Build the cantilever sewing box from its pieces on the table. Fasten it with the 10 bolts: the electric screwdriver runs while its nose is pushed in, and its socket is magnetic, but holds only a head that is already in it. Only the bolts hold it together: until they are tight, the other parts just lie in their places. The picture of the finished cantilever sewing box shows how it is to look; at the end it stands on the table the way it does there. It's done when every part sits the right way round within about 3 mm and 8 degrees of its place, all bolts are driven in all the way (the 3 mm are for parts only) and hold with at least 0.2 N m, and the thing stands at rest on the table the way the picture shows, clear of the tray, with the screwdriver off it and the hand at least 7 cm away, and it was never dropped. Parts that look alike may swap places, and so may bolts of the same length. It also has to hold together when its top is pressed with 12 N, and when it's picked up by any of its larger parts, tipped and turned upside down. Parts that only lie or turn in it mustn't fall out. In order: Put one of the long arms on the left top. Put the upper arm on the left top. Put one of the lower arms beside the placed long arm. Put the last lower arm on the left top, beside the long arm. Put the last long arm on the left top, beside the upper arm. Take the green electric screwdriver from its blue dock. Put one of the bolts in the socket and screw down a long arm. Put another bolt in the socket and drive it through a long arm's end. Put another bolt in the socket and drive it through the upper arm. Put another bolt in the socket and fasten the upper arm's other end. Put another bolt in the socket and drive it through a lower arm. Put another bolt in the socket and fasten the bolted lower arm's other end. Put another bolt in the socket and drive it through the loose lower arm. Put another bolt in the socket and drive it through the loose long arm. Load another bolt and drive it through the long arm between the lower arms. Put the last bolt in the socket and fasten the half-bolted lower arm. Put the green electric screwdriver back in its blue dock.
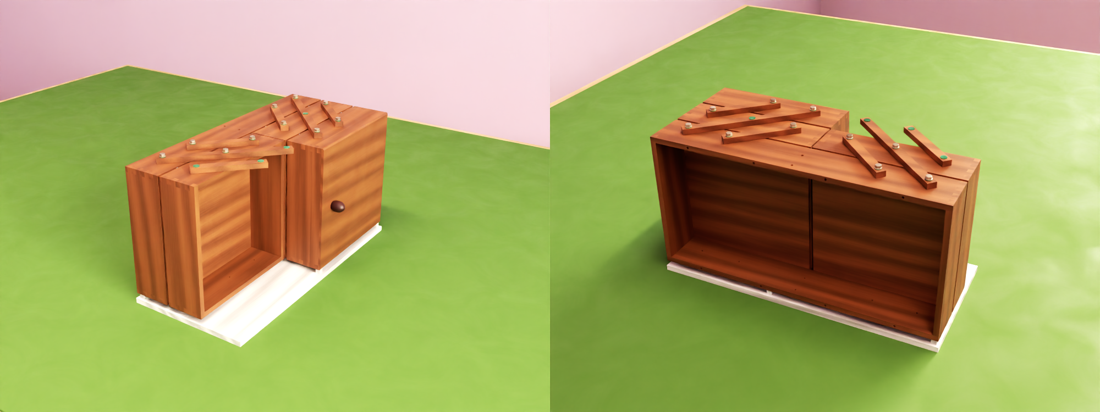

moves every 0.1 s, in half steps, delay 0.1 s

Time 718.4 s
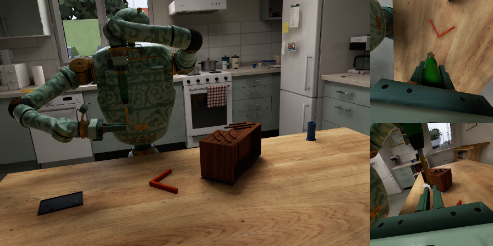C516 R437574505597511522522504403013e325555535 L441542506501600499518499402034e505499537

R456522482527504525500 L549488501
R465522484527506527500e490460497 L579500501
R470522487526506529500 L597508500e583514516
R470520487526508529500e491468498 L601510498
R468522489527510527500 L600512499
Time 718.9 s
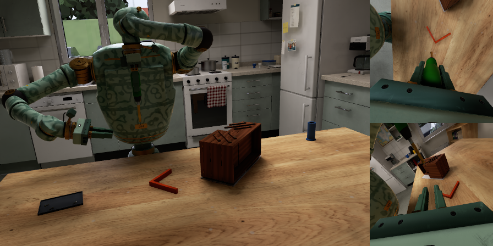C516 R425580500594527522514529405015e320545536 L455541506501600498518498402034e518499540

R468524486527510527500 L601512495
R466518482524512528500 L604504495
R467522488524512528500 L604508500
R467522488523514527500 L605508503
R466522485523514527500 L603510499
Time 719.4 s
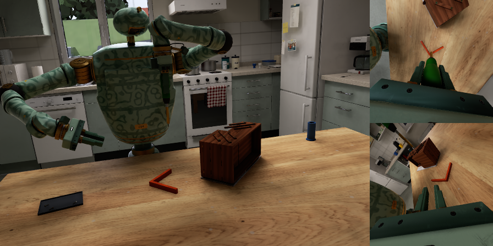C516 R417586497587545521494552415015e318540535 L482544505501600499518499402034e538503549

R466522485523516527500 L604512497
R468522486523518527500 L604510497
R468522486523518527500 L607510497
R468520486520520527500 L607510497
R470520487520520527500 L597518497
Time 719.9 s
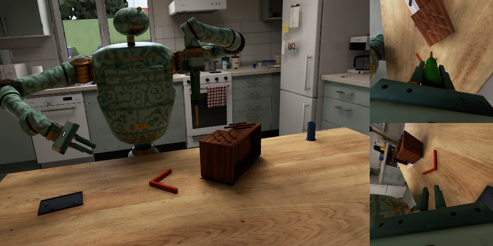C516 R408592493577560520468564430015e318535535 L509548504501600499518499402034e553505561

R468520486520522527500 L584524497
R466522485518522526500 L554534500
R466522485517522525500e506480492 L524536501
R466520485517524525500 L504524501
R466518485515526526500 L499508502
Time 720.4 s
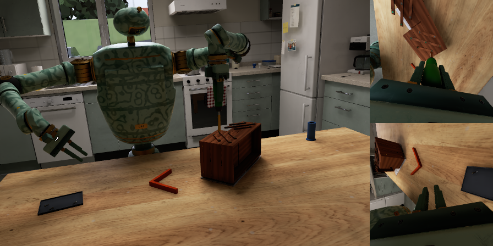C516 R399598489565574518441564450015e319532533 L527556504501600499518499402034e559509568

R468520486515526526500
R468520486514526525500
R465522487514526525500
R465522487511526526500
R466520485509528524500
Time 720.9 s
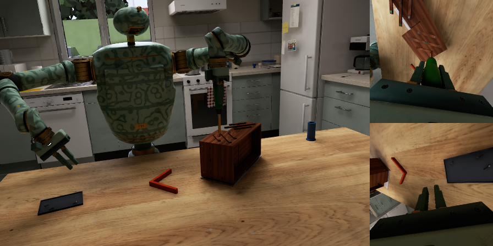C516 R390603485551585515419553475015e320528531 L527557504501600499518499402034e559509568

R466518485509530524500
R466516485509530524500
R466518485507530525500
R466520485505530524500
R466520485505530524500
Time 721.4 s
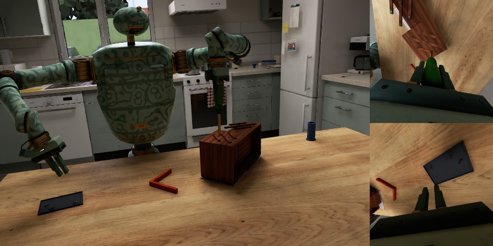C516 R382608481535593510406534502015e323527529 L527557504501600499518499402034e559509568

R465518487503530522500
R465518487502532524500
R467520488501532523500
R467526488501532523500
R468538486499532522500
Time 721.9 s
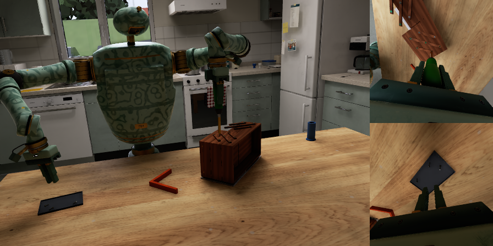C516 R373613477517598506406514530015e326526526 L527557504501600499518499402034e559509568

R472550487497530520500
R482554491496522515500e524518481
R492548497498512509500
R498528499
hold
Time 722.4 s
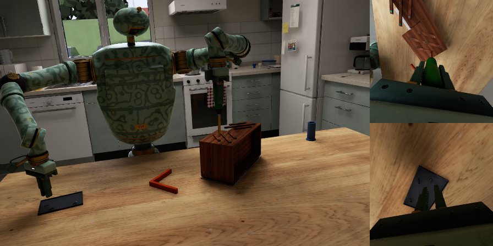C516 R367625475503600503414501550015e331530522 L527557504501600499518499402034e559510568

hold
R500500503
hold
hold
hold
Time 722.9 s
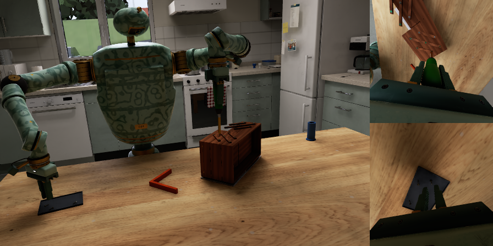C516 R367627475503600502414501551015e332531522 L527557504501600499518499402034e559510568

hold
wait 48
R499504502500500500494 L499500502
R497518500 L497504500
R497528500 L496508499
R497528500500498500500 L496506499
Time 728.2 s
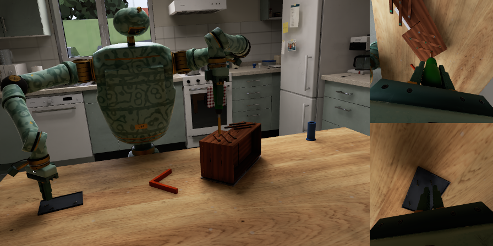C516 R367628475503600503414501550009e332532522 L527557504501600499518499402034e559510568

R499522502 L497504500
R499514502 L498502503
R497508500
hold
hold
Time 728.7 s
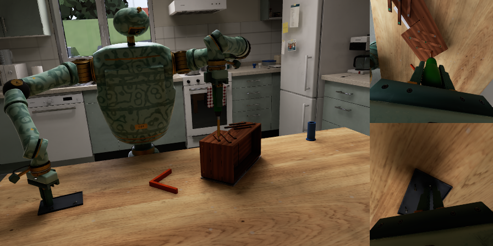C516 R367634475503600503413501550009e333535521 L526559504501600499518499402034e559511568

R499500502500500500491
hold
L499498502
hold
hold
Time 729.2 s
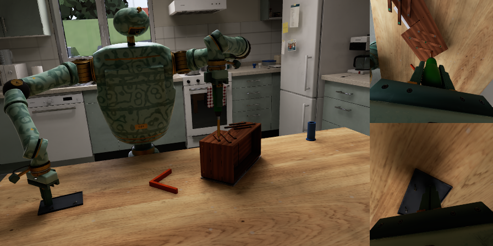C516 R367634475503600503413501550002e333535521 L526559503501600499518499402034e559511568

hold
L500498500
L499500502
L499502502
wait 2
L499498502
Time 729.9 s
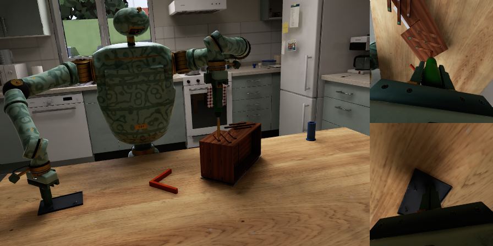C516 R366634475503600503413501550002e333535521 L526560504501600499518499402034e559511568

hold
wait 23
R502492501498498499500 L499498502
R503470502500494497500 L500502503
R509450504502488491500 L500506503
R519444511502478484500 L500508500
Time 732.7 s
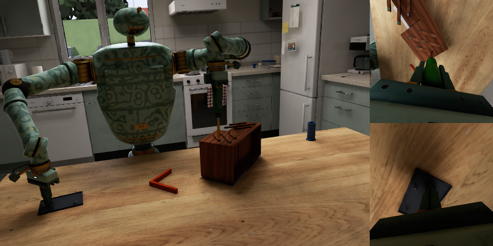C516 R367631475503600502412502548002e332533522 L526560503501600499518499402034e559511568

R526450515501472481500 L500508500
R532460514501468478500 L499508502
R534468515501468478500 L499510502
R536472515499468477500
R536476515498468479500 L500508500
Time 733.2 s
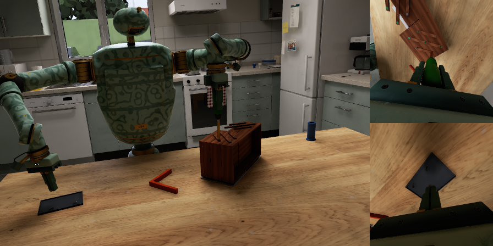C516 R373620478519598506405517526002e327529526 L526562503502600499518498402034e560512568

R535478516497470478500
R532478517495470476500
R533478517495470476500
R534478515492470477500
R534478515492470477500
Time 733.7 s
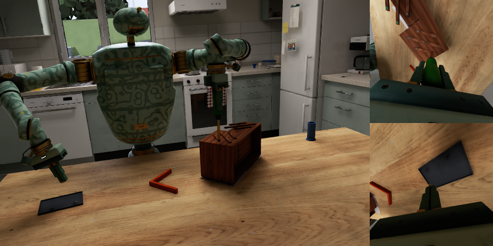C516 R382614482536593511407536498002e323530528 L526562503502600499518498402034e559512568

R534476515491472476500
R534476515491472476500 L500506503
R534474515489472474500
R534476515488474476500
R533476517486474475500 L500508500
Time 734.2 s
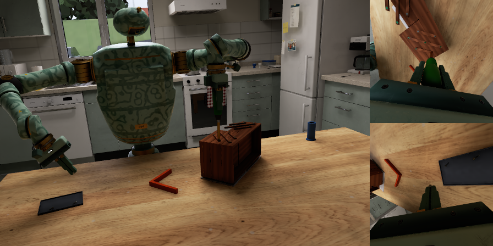C516 R391608485552584514421553471002e321532531 L526562504502600498518498402034e560512568

R533476517486474475500
R533476517486476475500
R534474515483476475500
R532474514482476474500
R532474514482478474500e498506503
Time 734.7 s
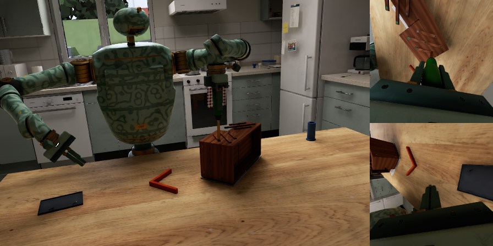C516 R400602490565574517443563447002e320534533 L526563503502600499518498402034e559513568

R534474515482480474500
R533474517482480474500
R533474517479480475500 L500508500
R531474515477480473500
R533476517477482473500
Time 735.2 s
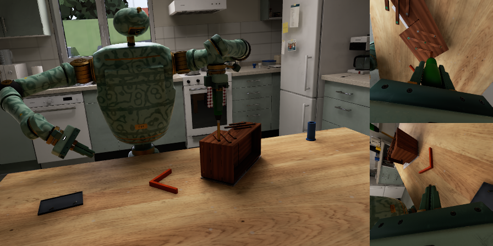C516 R408595493577560520470562428002e319537534 L526563503502600499518499402034e559513568

R534476515477484473500 L502506501
R534476515477484473500
R531474515477486473500
R533474517477486473500 L500508503
R533474517476488472500
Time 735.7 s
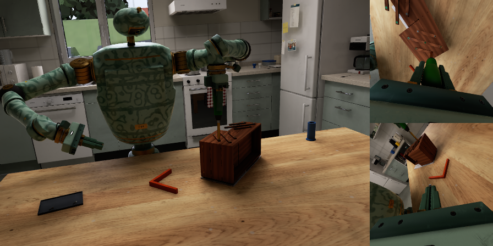C516 R417589497587545521496550413002e319542535 L526563503501600499518499402034e560513568

R533474517476490472500 L499506502
R531474515475490474500
R532474514475490474500
R534474515473492473500 L499508502
R540474517473494473500
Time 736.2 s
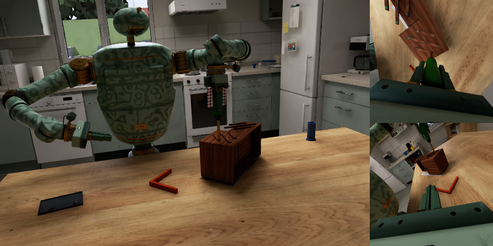C516 R426582501593528522515527405002e321548536 L526563503502600498518498402034e560513568

R550470520475496474500
R557472520479496477500e526528489
R555478516485498484500
R542486511492500491500
R522492507
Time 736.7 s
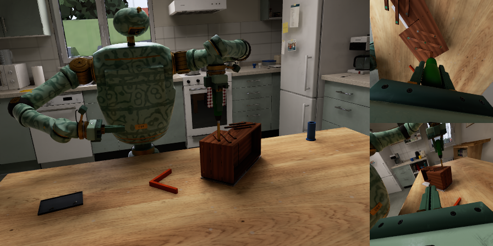C516 R439575505597512522522504403002e326555534 L526563504502600498518498402034e560513568

hold
hold
R500500500
hold
hold
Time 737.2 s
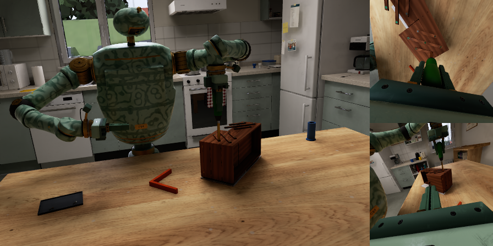C516 R442574506597511522522502402002e327556533 L526563503502600498518498402034e560513568

hold
hold
hold
hold
hold
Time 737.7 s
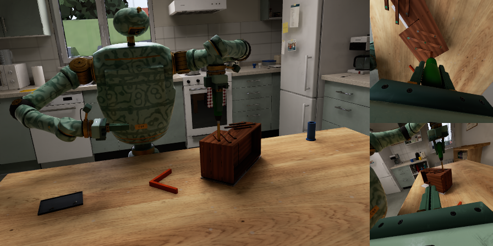C516 R442574506597511522522502402002e327556533 L526563503502600498518498402034e560513568

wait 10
L499496502
L499484502
L496466502
L492442501
L463442503
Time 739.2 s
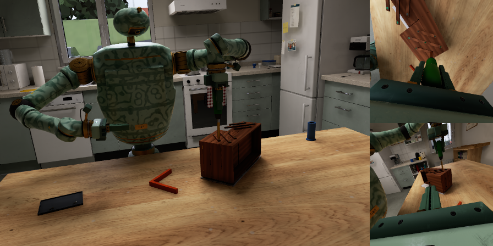C516 R442575506597511522522502402002e327556533 L526560503501600499518499402034e559511568

L425456504
L398468504
L390474503
L391474506
L392474507
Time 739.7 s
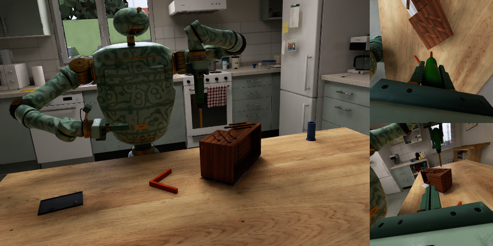C516 R442575506597511522522502402002e327556533 L507550504502600499518499402034e552505560

L392474505
L390474503
L392474502
L392476502
L390478503
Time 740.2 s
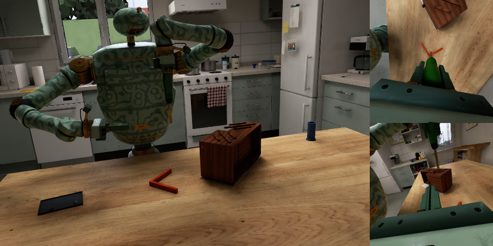C516 R442575506597511522522502402002e327556533 L479543505502600499518499402034e536501548

L389478505e416492463
L392478505
L395480507
R499502502500500500500 L411490506
L432494502
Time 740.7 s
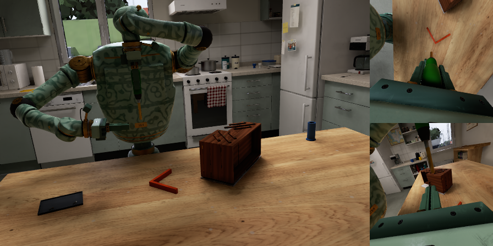C516 R442575506597511522522502402002e328555534 L450538506502600499518499402034e513497539

L462498501
hold
R502500501
R502500501
hold
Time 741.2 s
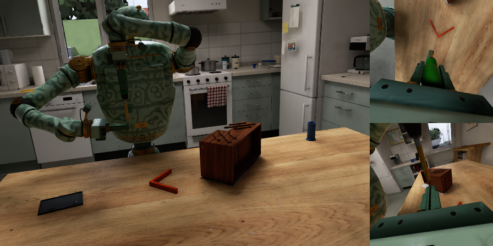C516 R442574506597511522522502402002e328555534 L441538506501600499518499402034e505497538

hold
hold
hold
hold
L499498502
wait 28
L500506503
L500516503
L499518502
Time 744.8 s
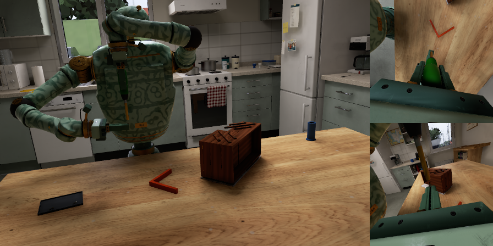C516 R442575506597511522522502402002e328555534 L441539506501600499518499402034e505497537

L500512500
L500508500
L502508501
L502510501
L502510501
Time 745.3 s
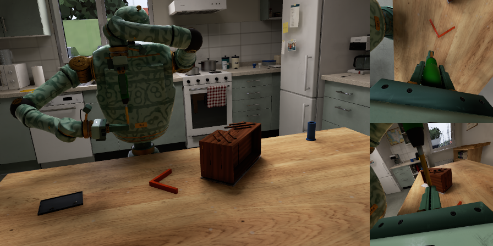C516 R441575506597511522522502402002e328555534 L441542506501600499518499402034e506499537

L500508500
hold
L499500502
L499494502
hold
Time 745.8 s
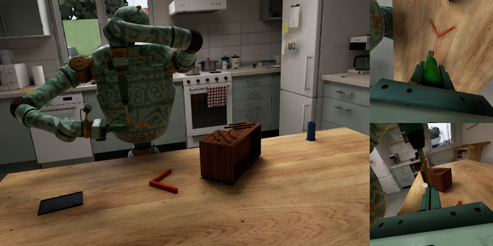C516 R442575506597512522522502402002e328555534 L441543506501600499518499402034e506500537

hold
hold
hold
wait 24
R500498500500500500514
R500498500500500500508
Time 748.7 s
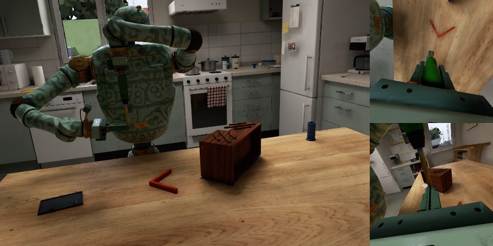C516 R442575506597511522522502402002e328555534 L441542506501600499518499402034e505499537

hold
hold
R499500502
R480498497
R456500489498500503506 L502496501
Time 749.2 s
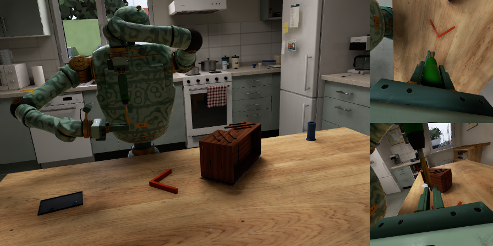C516 R441575506597511522522502402009e328555534 L441543506501600499518499402034e505499537

R438510479490498513500 L512488501
R434522468483498523500 L526482499
R442532467481498529500 L558488496
R451534469480496530500 L586502494
R454536471479494532500 L605508493
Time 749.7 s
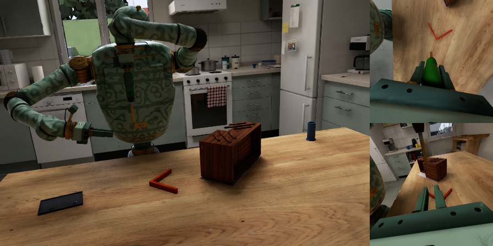C516 R426580499593529521523495403015e322548536 L449541505501600498518498402034e510498538

R454534471479494532500 L609510494
R453534470479494532500 L610510492
R451536471479492532500 L612510491e578514536
R451536471481492533500 L612510491
R450536470482492531500e504474488 L612510491
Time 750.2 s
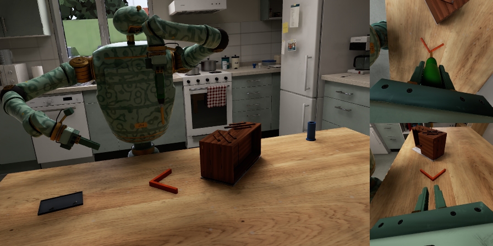C516 R413589491580557518532484407015e321542534 L477544503501600499518498402034e532500546

R451534469482490531500 L613508492
R451534469482490531500 L611508495
R451536469482488534500 L610508492
R449536468482488534500 L611508488
R451534469483488533500 L613510489
